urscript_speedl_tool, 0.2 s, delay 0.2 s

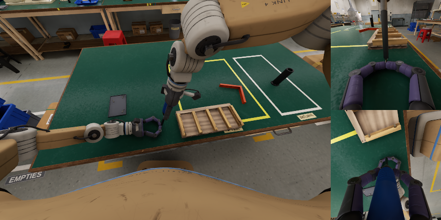R 5 384 240, -19 98 -2, -17 -5 -98, 24, tips 0 -20 146, 0 21 147. L -16 517 236, 97 19 16, 16 0 -99, 0, tips 0 7 129, 0 -6 130. Base. Head 0 57. Camera 525, 0 84 54, 100 0 0

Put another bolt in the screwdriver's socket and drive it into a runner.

speedl(in_tool([0.001, 0.004, 0.009, 0.00, 0.00, 0.00]), a=5) # right
rq_move(236) # right
set_thumb([0.000, 0.000, 0.000]) # right
set_index([0.000, 0.000, 0.000]) # right
speedl(in_tool([0.000, 0.000, 0.000, 0.00, 0.00, 0.00]), a=5) # left
rq_move(255) # left
set_thumb([0.000, 0.000, 0.000]) # left
set_index([0.000, 0.000, 0.000]) # left
set_base([0.000, 0.000, 0.00])
set_head([0.00, 0.00])
